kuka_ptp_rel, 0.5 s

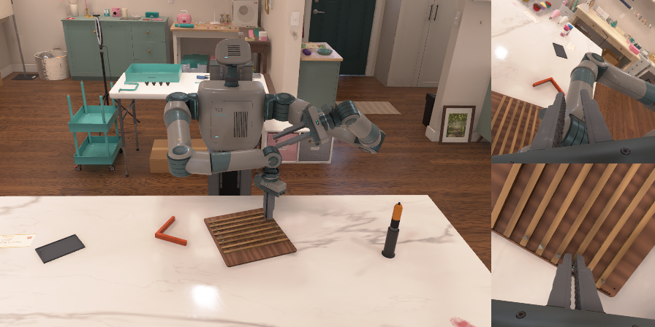R joints 81 -2 -87 94 -101 94 144, 508 146 797, 3 0 -100, -76 -65 -2, 6. L joints 78 53 -46 102 -49 73 9, 563 157 1149, -1 -91 -42, -70 -29 65, 24. Torso joints 588. Base. Camera 1974 -41 1775, -89 5 -45, 5 100 3

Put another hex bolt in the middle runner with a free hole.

R: PTP_REL {A1 -4.38, A2 5.27, A3 5.20, A4 -1.41, A5 5.10, A6 -5.38, A7 -7.33}
R: GRIP(0.3)
